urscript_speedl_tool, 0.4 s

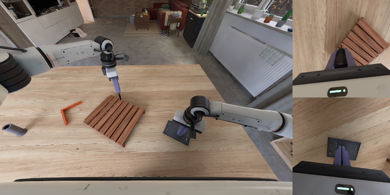R 190 548 201, 0 100 0, -89 0 46, 2. L -179 434 435, 0 100 0, 32 0 -95, 29. Base. Head 0 50. Camera 582, 0 77 64, 100 0 0

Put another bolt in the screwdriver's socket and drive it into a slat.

speedl(in_tool([0.016, 0.092, -0.170, -0.04, 0.08, 0.02]), a=5) # right
rq_move(255) # right
speedl(in_tool([-0.002, -0.001, 0.016, 0.00, 0.00, 0.00]), a=5) # left
rq_move(255) # left
set_base([0.000, 0.000, 0.000])
set_head([0.00, 0.00])
